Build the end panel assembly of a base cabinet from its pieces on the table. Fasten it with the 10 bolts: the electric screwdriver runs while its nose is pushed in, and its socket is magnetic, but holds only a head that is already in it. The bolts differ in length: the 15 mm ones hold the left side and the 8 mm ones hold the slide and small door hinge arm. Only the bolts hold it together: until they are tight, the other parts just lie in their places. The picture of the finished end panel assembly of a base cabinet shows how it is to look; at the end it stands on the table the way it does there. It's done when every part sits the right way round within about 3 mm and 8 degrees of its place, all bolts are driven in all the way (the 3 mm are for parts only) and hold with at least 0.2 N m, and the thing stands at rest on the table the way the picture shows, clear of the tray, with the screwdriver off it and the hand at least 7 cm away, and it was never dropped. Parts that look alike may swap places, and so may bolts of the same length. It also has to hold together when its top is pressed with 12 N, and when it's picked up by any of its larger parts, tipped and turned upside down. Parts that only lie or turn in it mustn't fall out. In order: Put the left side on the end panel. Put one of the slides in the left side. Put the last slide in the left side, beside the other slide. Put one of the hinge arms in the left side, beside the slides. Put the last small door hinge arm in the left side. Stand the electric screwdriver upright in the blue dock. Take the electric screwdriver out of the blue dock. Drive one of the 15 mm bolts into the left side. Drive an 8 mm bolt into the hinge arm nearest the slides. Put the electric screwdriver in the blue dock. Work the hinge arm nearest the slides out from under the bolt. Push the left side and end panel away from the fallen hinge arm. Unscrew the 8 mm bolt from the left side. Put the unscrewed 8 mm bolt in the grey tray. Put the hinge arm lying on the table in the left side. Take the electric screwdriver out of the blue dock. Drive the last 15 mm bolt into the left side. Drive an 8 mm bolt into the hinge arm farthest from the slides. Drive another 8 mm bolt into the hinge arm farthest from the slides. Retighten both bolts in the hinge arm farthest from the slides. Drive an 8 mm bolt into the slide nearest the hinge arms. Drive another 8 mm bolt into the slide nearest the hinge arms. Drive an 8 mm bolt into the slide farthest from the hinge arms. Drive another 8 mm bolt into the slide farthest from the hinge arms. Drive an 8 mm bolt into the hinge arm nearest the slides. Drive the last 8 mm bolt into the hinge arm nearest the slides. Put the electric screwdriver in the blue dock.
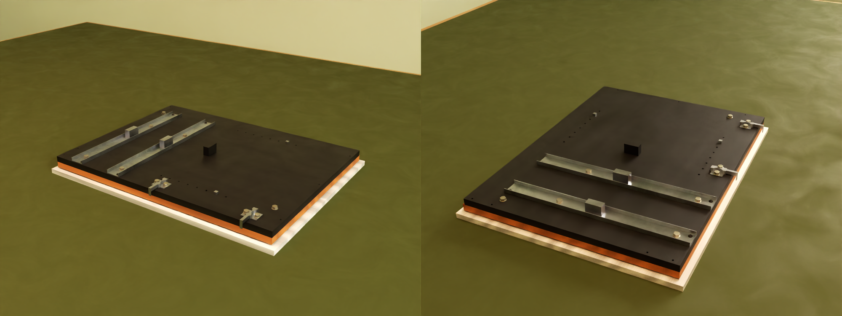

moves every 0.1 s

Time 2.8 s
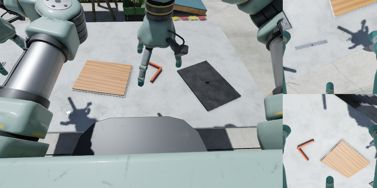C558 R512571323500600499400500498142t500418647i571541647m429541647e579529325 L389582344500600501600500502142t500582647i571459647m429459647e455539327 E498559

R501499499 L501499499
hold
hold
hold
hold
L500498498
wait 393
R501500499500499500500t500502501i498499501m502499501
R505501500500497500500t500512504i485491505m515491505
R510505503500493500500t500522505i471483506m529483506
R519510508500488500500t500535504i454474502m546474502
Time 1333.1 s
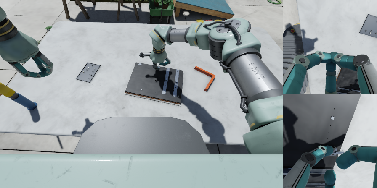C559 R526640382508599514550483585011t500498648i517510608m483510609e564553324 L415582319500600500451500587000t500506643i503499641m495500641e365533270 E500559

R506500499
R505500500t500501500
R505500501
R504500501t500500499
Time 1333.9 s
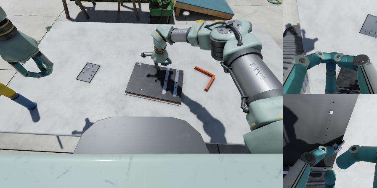C559 R528641382508599514550483585010t500500646i517510608m483510609e565553324 L415582319500600500451500587000t500506643i503499641m495500641e365533270 E500559

hold
hold
Rt500500501
hold
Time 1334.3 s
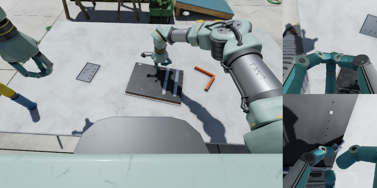C559 R528641382508599514550483585010t500500646i517510608m483510609e565553324 L415582319500600500451500587000t500506643i503499641m495500641e365533270 E500559

hold
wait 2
R501499499t500499500
hold
hold
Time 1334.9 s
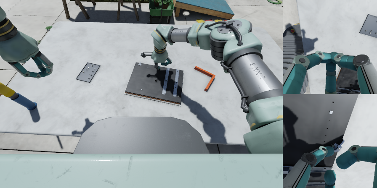C559 R528641383508599514550483585010t500500647i517510608m483510609e565553324 L415582319500600500451500587000t500506643i503499641m495500641e365533270 E500559

Rt500499501
hold
hold
hold
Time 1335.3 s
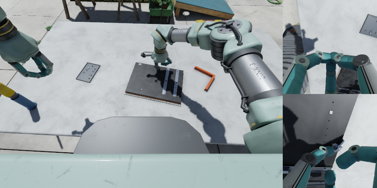C559 R528641383508599514550483585010t500500647i517510608m483510609e565553324 L415582319500600500451500587000t500506643i503499641m495500641e365533270 E500559

hold
Rt500498500
hold
hold
hold
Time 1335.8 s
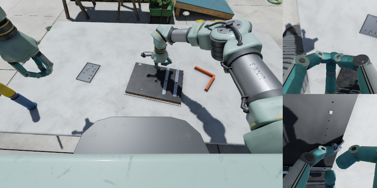C559 R528641383508599514550483585010t500500646i517510608m483510609e565553324 L415582319500600500451500587000t500506643i503499641m495500641e365533270 E500559

hold
hold
hold
hold
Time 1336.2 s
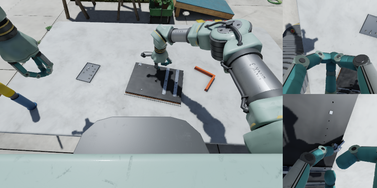C559 R528641383508599514550483585010t500499646i517510608m483510609e565553324 L415582319500600500451500587000t500506643i503499641m495500641e365533270 E500559

Rt500500501
hold
hold
hold
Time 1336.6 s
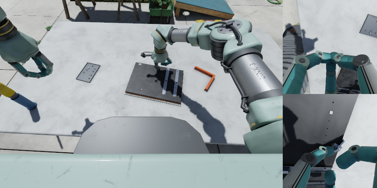C559 R528641383508599514550483585010t500500647i517510608m483510609e565553324 L415582319500600500451500587000t500506643i503499641m495500641e365533270 E500559

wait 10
Rt500499500
hold
hold
hold
hold
hold
hold
Rt500499501
hold
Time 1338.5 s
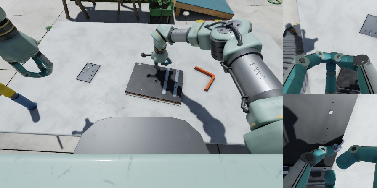C559 R528641383508599514550483585010t500500646i517510608m483510609e565553324 L415582319500600500451500587000t500506643i503499641m495500641e365533270 E500559

hold
hold
hold
hold
hold
hold
hold
hold
hold
hold
hold
hold
hold
hold
hold
Rt500499500
hold
hold
hold
hold
hold
Rt500499501
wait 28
Lt500490494i488506492m514506491
Lt500491495i481511484m521510483
Lt500492494i466520443m537519443
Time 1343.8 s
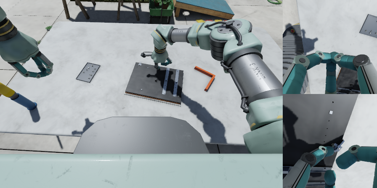C559 R528641383508599514550483585010t500500647i517510608m483510609e565553324 L415582319500600500451500587000t500507643i503500641m495501641e365533270 E500559

Lt500491492i476513398m527512397
Lt500493493i494500383m507499381
Lt500495496i494498384
Lt500492495
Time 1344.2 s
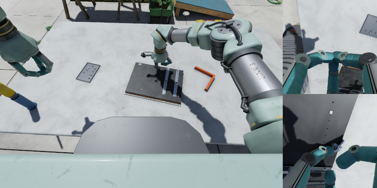C559 R528641383508599514550483585010t500500647i517510608m483510609e565553324 L415582319500600500451500587001t500512640i502505638m496506638e365533270 E500559

Lt500489496
Rt500500501 Lt500489497
hold
Lt500488497m507493384
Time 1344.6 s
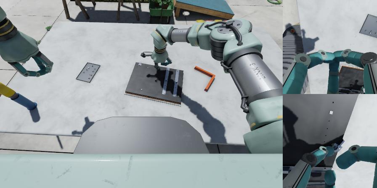C559 R528641382508599514550483585010t500501647i517510608m483510609e565553324 L415582319500600500451500587002t500514640i502505637m496507638e365533270 E500559

Rt500499500
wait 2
Rt500499500 Lm507493384
L503499499
L507501500
L514504502501499500500
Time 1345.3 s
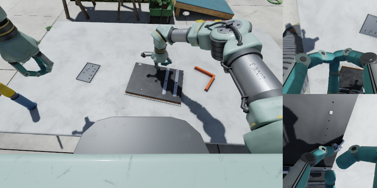C559 R528641383508599514550483585010t500500647i517510608m483510609e565553324 L415582319500600500451500587003t500515639i502506637m496507637e366533270 E500559

L523508505501497499500
L534512508502496499500
L545515512503495498500
L555518514503494498500
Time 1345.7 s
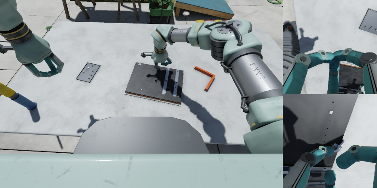C559 R528641383509599514550483585010t500500647i517510608m483510609e565553324 L424586321500600501448499585003t500515639i502506637m496507637e369534277 E500559

L562520516503493497500
L566522516503493497500
L568522517504493497500
L568521516504493497500
